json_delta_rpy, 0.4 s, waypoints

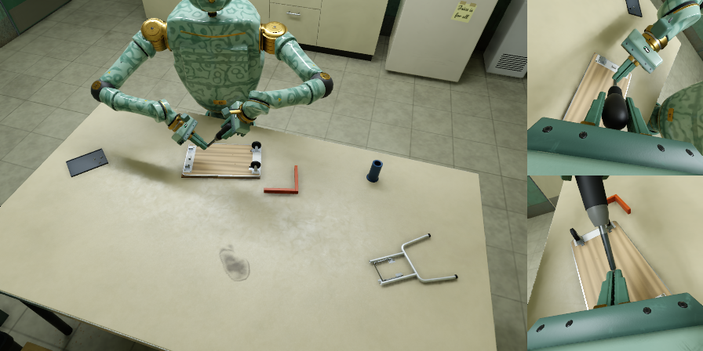R 474 -22 850, 19 73 -65, 97 -26 -1, 2. L 500 72 956, -16 -61 -77, -94 -15 32, 34. Base. Camera 1477 246 1854, -65 -2 -76, -4 100 1

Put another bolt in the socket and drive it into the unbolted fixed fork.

{"right": {"position": {"x": 0.8, "y": 2.3, "z": 3.9}, "rotation": {"roll": 0.8, "pitch": -0.5, "yaw": 0.1}, "grip": 0.04}, "left": {"position": {"x": 0.0, "y": 2.1, "z": 6.2}, "rotation": {"roll": 0.0, "pitch": 0.1, "yaw": 0.0}, "grip": 0.22}}
